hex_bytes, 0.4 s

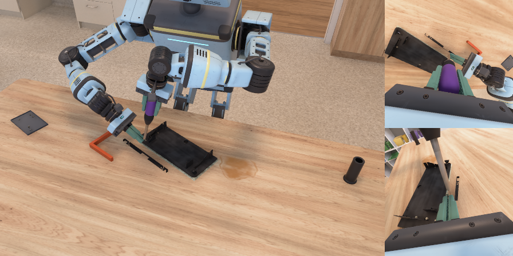R -186 866 953, 75 53 -38, -46 1 -89, 2. L -135 699 920, -22 97 11, -92 -24 29, 34. Base. Camera 942, 1 65 76, 100 -1 0

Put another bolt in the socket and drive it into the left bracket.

800800800800800800FFF7B482C810800800800C52800800800
